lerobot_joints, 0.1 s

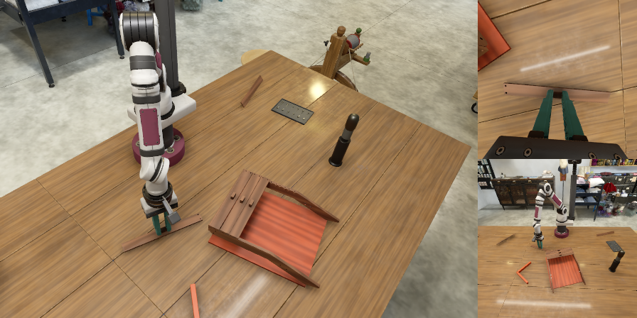R joints 38 35 125 -5 23 156, 254 -199 23, 0 0 -100, -34 -94 0, 17. Camera 682 -484 829, -41 56 -72, 75 65 8
{"j1.pos": 38.3, "j2.pos": 35.1, "j3.pos": 124.7, "j4.pos": -5.4, "j5.pos": 23.1, "j6.pos": 155.6, "grip.pos": 21}

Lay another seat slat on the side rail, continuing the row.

{"j1.pos": 37.6, "j2.pos": 31.8, "j3.pos": 125.1, "j4.pos": -6.3, "j5.pos": 26.5, "j6.pos": 154.7, "grip.pos": 11}
